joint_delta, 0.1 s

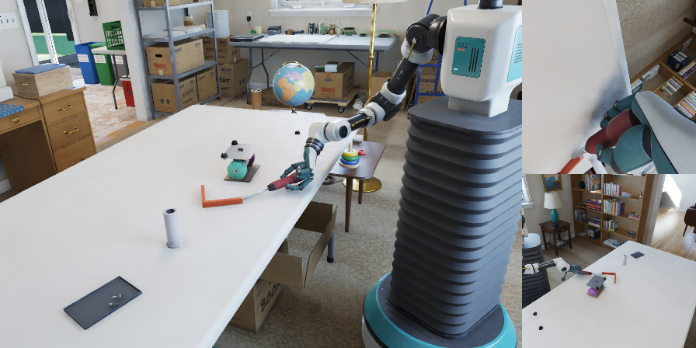R joints -13 31 108 43 -37 -128, 464 -360 37, 92 -28 -28, 7 80 -59, 22, tips 16 29 124, 24 65 125, 7 68 125, -10 43 56, -22 42 51. Torso joints 357. Base. Camera 1286 648 682, -52 -74 -43, -80 59 -4

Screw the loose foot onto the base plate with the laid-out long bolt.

R511500491507496494485t500518494i498492498m499489495r500500500l500500500 B500500500
